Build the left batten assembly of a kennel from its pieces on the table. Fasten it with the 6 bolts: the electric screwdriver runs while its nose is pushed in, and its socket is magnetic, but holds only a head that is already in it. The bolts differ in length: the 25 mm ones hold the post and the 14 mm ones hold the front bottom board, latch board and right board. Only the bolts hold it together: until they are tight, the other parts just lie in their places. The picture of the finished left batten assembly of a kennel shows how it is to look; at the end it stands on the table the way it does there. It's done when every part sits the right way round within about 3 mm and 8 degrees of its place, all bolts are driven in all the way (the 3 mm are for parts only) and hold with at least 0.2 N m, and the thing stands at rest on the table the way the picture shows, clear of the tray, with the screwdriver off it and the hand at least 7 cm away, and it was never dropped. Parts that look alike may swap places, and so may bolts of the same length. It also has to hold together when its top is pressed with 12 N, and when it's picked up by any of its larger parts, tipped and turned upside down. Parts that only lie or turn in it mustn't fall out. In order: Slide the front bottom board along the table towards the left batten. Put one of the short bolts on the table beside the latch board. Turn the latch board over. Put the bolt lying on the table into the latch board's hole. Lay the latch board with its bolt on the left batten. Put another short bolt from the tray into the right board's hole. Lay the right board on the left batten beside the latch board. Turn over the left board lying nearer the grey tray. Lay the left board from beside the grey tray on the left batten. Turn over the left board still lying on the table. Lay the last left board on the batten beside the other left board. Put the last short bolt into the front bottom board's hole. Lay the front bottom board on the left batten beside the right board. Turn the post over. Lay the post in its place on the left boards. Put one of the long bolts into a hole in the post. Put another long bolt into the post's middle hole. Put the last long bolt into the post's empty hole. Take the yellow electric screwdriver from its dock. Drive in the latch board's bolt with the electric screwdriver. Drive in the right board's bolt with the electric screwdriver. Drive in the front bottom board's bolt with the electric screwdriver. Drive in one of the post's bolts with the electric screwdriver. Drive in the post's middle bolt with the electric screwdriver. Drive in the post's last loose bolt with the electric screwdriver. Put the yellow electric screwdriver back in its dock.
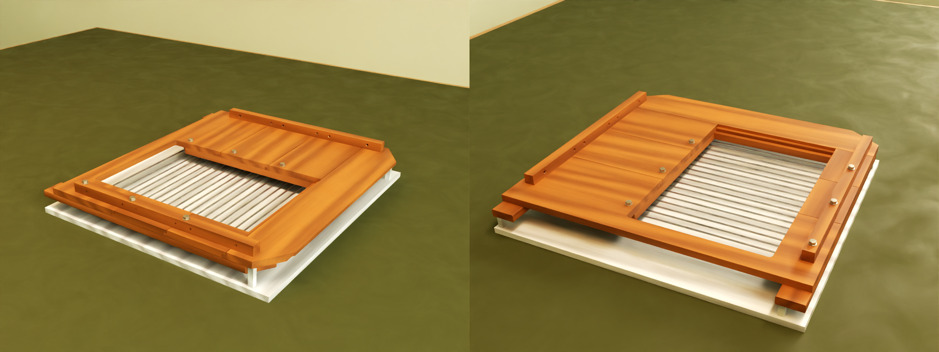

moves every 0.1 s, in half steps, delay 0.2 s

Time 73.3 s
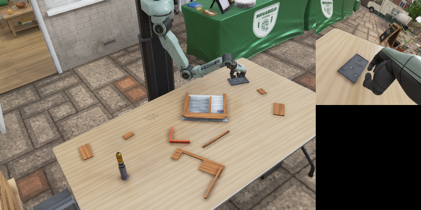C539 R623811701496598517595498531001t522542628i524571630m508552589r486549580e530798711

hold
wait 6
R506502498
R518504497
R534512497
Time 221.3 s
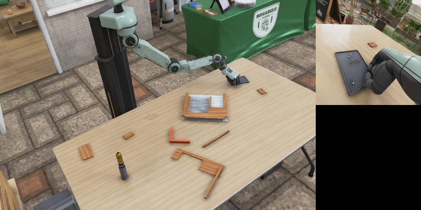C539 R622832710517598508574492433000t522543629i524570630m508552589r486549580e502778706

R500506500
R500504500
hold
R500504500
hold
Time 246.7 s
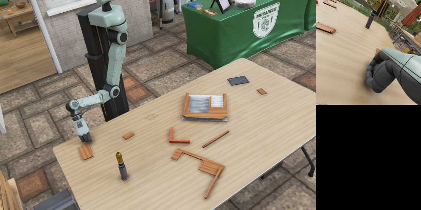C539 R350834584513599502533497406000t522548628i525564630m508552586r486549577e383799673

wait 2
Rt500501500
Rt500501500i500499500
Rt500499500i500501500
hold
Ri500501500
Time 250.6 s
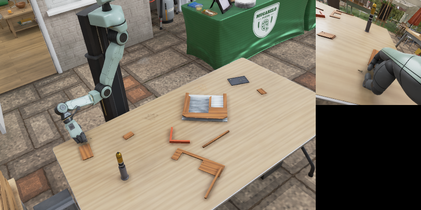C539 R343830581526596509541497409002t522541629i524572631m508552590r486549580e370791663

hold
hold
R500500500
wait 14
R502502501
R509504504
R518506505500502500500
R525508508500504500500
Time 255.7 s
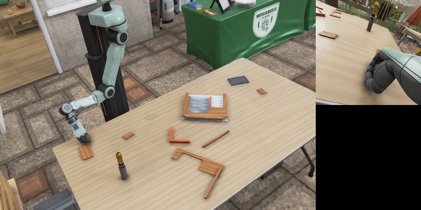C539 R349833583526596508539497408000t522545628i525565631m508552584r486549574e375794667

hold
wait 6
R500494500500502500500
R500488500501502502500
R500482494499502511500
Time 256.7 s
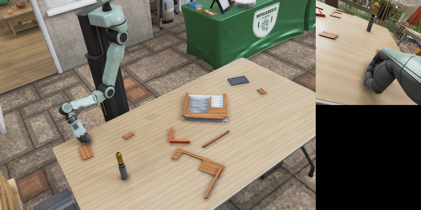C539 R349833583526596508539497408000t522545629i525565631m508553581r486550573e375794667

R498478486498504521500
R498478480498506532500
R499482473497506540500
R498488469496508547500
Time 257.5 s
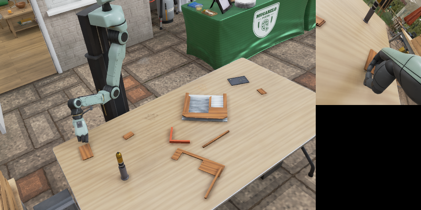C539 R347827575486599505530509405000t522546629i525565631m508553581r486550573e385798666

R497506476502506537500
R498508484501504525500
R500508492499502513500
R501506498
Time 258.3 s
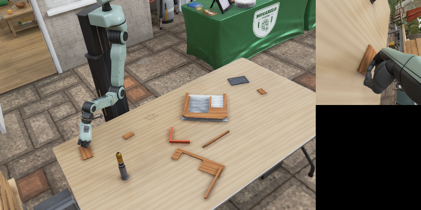C539 R345828567450586507518519403000t522546629i525565631m508553581r486550573e394799666

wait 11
R503502503
R505504505t501503499
R505506503
R502506501
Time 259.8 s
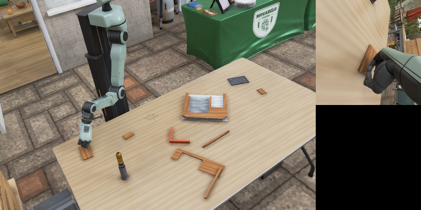C539 R345828567450586507518519403000t522546629i525565631m508553581r486550573e394800666

R500506500
R499504498
R499504498501500502500
R500504500499498504500
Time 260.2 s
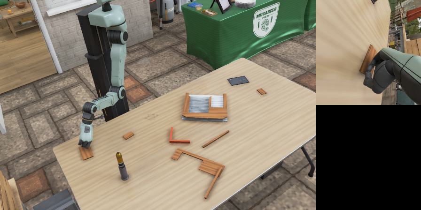C539 R345829568450586507518519403000t522546629i525565631m508553581r486550573e394800667

R502502501493496510500
R505500503486494518500
R505500505486492523500
R507500504484490523500
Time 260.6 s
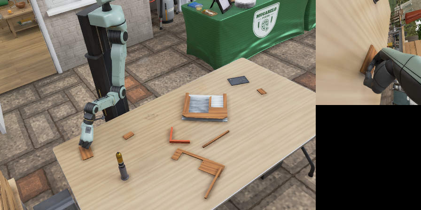C539 R345830567445583503519516403000t522546629i525565631m508553581r486550573e396801669

R505500503484490523500
R505502505486490525500
R507502504486490525500
R507504504487492522500
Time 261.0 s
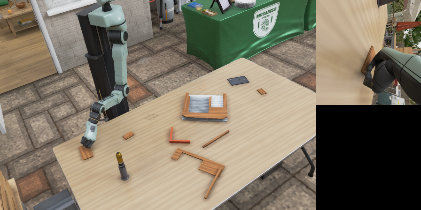C539 R346830568431572490524509403000t522546629i525565631m508553581r486550573e401805679

R505502503487492522500
R505502503489492520500
R503502503492494515500
hold
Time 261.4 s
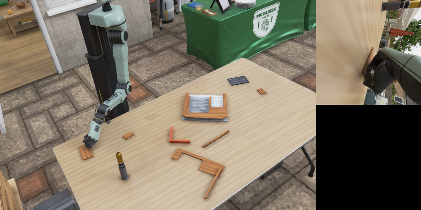C539 R347830568421558478529504404000t522546629i525565631m508553581r486550573e405807688

R500502500499498502500
hold
R500500500
hold
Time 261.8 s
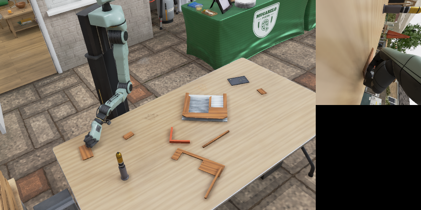C539 R347830568419553475531502405000t522546629i525565631m508553581r486550573e406807691

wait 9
Rt500501499i500499499
Rt500499500i500501500
hold
Rt500499500i500501500
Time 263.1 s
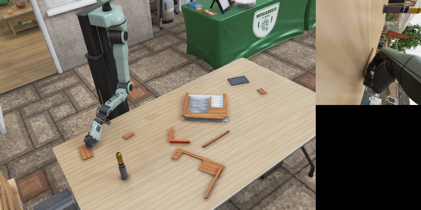C539 R347830568419553475531502405000t522545629i525565631m508553581r486550573e406807691

Rt500496500i499504500m500500503r500499503
Rt500495500i499506500r500499505
Rt500497500r500499505
Rm500500503r500500504
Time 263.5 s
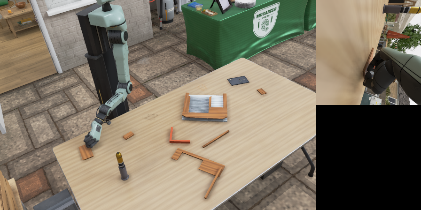C539 R347830568419553475531502405000t522544629i525567631m508553582r486549573e406807691

hold
Rm499500503
Rm499500503
hold
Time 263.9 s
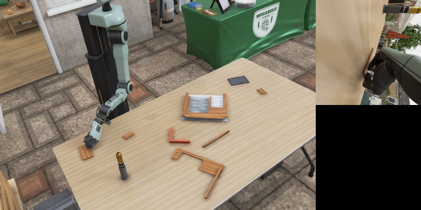C539 R347830568419553475531502405003t522541629i524572631m508553586r486549579e406807691

Rm500500502
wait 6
R500498500
R502494501
R505488503
R507482502500502500500
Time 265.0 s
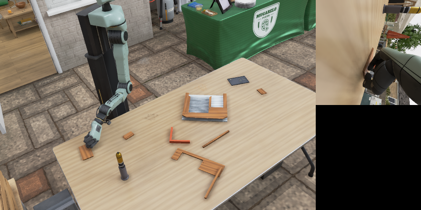C539 R347830568419553475531502405003t522541629i524572631m508553589r486549579e406807691

R506476500501506496500
R506474498502512491500
R505472495503520487500
R500472494503528481500
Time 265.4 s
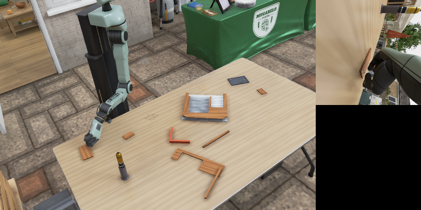C539 R349827569419554476530502405003t522541629i524572631m508553589r486549579e406807691

R495474491501536475500
R493478490501542473500
R493480490500542471500
R491480490496542470500
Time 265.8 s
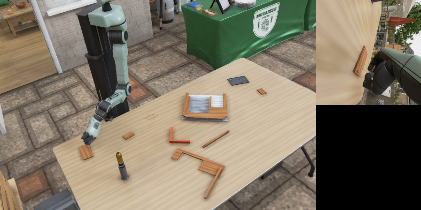C539 R349821568424564490513501401003t522541629i524572631m508553589r486549579e404805681

R490482493494544471500
R490482494492544471500
R490482494490542472500
R490484494488542472500
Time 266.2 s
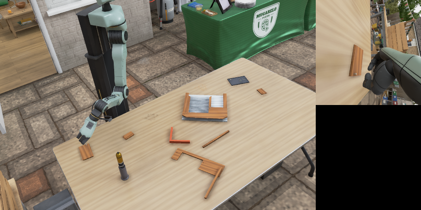C539 R347817566443581514477500403003t522541629i524572631m508553589r486549579e401801666

R490484494485542475500
R491484496483542478500
R491486496481542478500
R491486496480542479500
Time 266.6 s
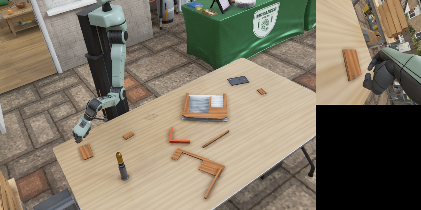C539 R346814565468592520446499416003t522541629i524572631m508553589r486549579e397796657

R491488498478542481500
R492490500477540484500
R494490500480534487500
R496492501485526490500
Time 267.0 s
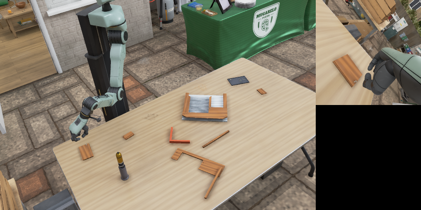C539 R344811564489599512422499438003t522541629i524572631m508553589r486549579e394793653

R496494501490518494500
R496498501495510497500
R498498501498504499500
hold
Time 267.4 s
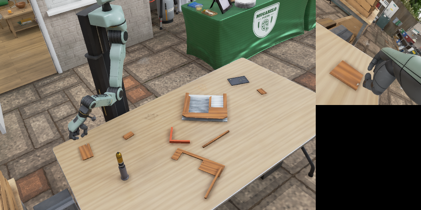C539 R343809564499600501410499456003t522541629i524572631m508553589r486549579e393793653

hold
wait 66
Rt500497503i499504505m500500503r500500501
Rt500486513i497517515m499500517r500498512
Rt500469520i499535519m498519545r499506538
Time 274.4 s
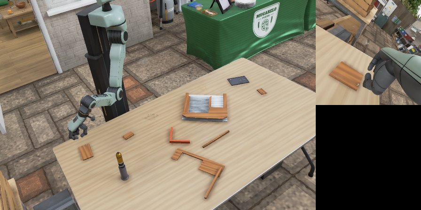C539 R343809564499600500409499458003t522541629i524572631m508553589r486549579e393793653

Rt498457515i501541511m498556554r497544561
Rt499465506i503530502m498569538r499574550
Rt498478498i505512499r498567523
Ri504506499m500523500r498530503
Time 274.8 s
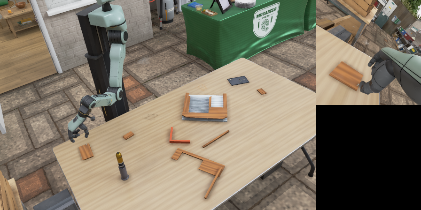C539 R343809564499600500409499458044t522518647i522601650m506561625r484549609e393793653

Ri503504499r499512498
hold
Ri500501500r500505499
hold
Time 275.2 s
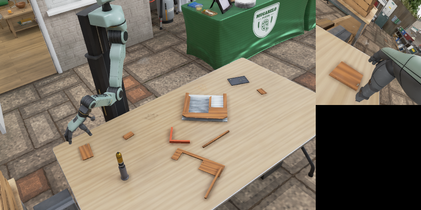C539 R343809564499600500409499458115t520488648i527624649m505624650r484621647e393793653

hold
R501502498t500507501i500495501m500497500r500498500
R507510488t500509501m500494500r500495500
R512522476t500509501i500495500m500493500r500493500
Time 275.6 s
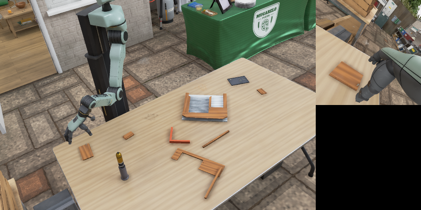C539 R343809564499600500409499458115t520487647i527625649m505625649r484627646e393793653

R518540462t500509501i500494500m500491501r500492500
R523552454t500509500i500492500m500491500r500491500
R519552464t500511500i500491500m500489500r500490500
R512544476t500511500i500490500m500489500r500489500
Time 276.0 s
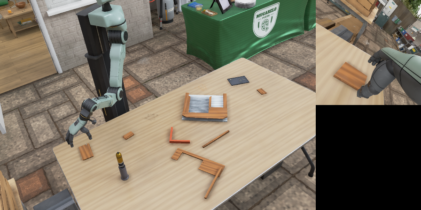C539 R346814559499600500409500458100t520499649i527617650m505617650r484619646e394792651

R505534488t499511500i500490500m500489500r500489500
R499526496498502501500t500505500i500489500m500490500r500490500
R498522501t500503500i500490500m500495500r500490500
R500516500t500503500i500495500m500495500r500495500
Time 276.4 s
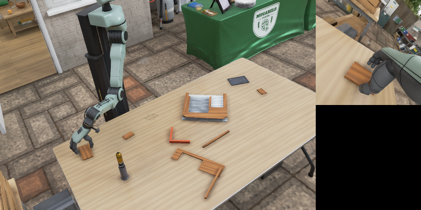C539 R349824553499600500409500458076t520510649i527606650m505605650r484607646e395791650

Ri500497500r500496500
Rt500499500i500499500m500499500r500497500
Rt500503500i500497500r500495500
R500502500t500505500i500497500
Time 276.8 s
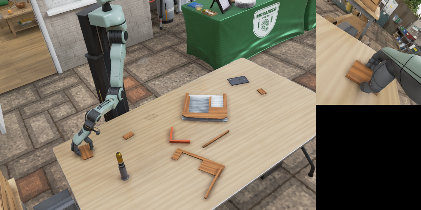C539 R348828553499600500409499458061t519516649i527596650m505596650r484596646e396792650

Rt500506500i500495500m500498500r500496500
Rt500506500m500497500r500497500
Ri500495500m500497500r500497500
Rt501506499i500495499m500497499r500497500
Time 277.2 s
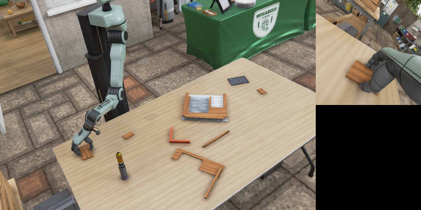C539 R348828553499600500409499458059t519517649i527594650m505596650r484592646e396792650

Rt501506499i500495499m500497499r500497500
Rt500506500m500497500
Rt500505500i500496500m500497501
Rt500506499i500496500m500497500r500498500
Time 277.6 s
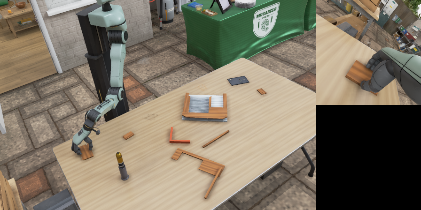C539 R348827553499600499409499458051t520521648i527590650m505592649r484588646e395792650

Rt500507499
Rt500508499i500496500r500499500
Rt500509498i500496499m500497499
Rt501510498i500495499m500496499
Rt501511498
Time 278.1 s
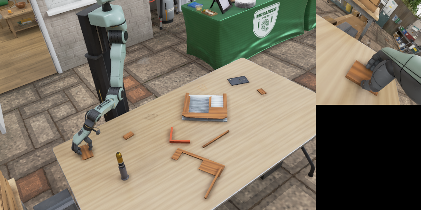C539 R348827553499600499409499458047t520523649i527587650m505591650r484585646e396792650

Rt501512498i500494499
Rt501513498i500493499m500495499
Rt501514498
Rt501515498i500492499
Rt501516497m500494499
R501502502t501517497i500491499
R501498502t501518496i500490498
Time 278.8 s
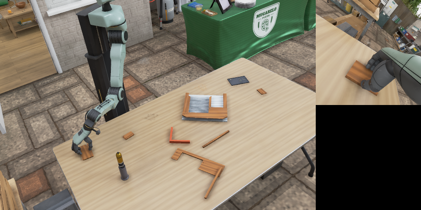C539 R348827553499600499409499458047t520523648i527587650m505591650r484585646e396792650

R501486502
R500468500
R499452498
R500444500
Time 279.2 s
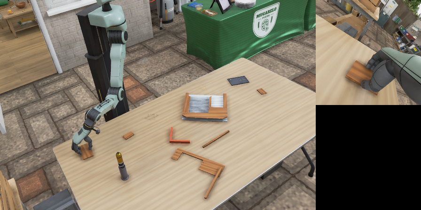C539 R348825553499600500409499458046t519524648i527587650m505592650r484585646e396792650

R500452500
R500468500
R500484500
hold
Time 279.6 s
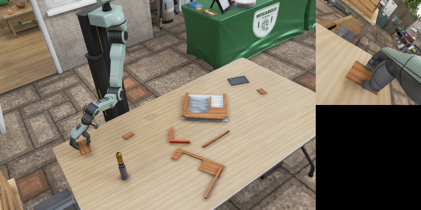C539 R348815553499600499409499458046t519524648i527587650m505592650r484585646e395790648

hold
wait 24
R506498500500498500500
R518498499
R537496498500496500500
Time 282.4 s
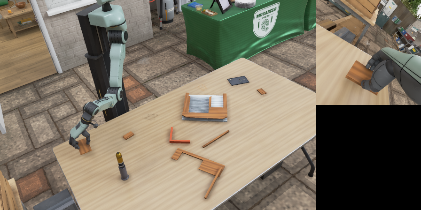C539 R348814553499600500409499458046t519524648i527587650m505592650r484585646e395789647

R557494497500494500500
R578492495500492500500
R594490495500492500500
R600490495500490500500
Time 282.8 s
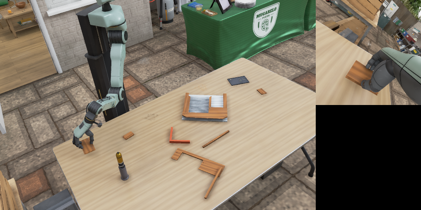C539 R354813553499600500410499456046t519524648i527587650m505592650r484585646e398790648

R602490492500490500500
R602492492500490500500
R602492494500490500500
R604492500502490499500
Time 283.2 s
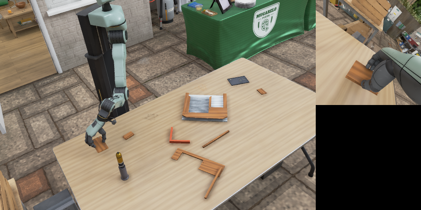C539 R378811551498600499414498449046t519524648i527587650m505592650r484585646e407792649

R604492502502490499500
R601492503500490500500
R599494506499488498500
R602494507499488498500
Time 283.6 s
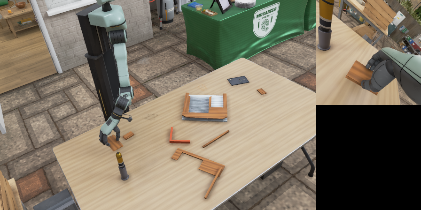C539 R401809551498600499418498443046t519524648i527587650m505592650r484585646e416792649

R600494508500490500500
R600494509500490500500
R599494514501488498500
R597496521501488498500
